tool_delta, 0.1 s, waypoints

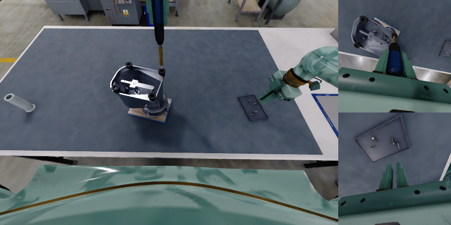R 416 479 315, -20 98 -2, 2 -2 -100, 10. L -29 194 395, 0 100 0, 100 0 -1, 28. Base. Head 1 62. Camera 1350, 0 89 46, 100 0 0

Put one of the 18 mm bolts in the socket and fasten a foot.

R535504527501515501500 L500501499500500500490 B500500500
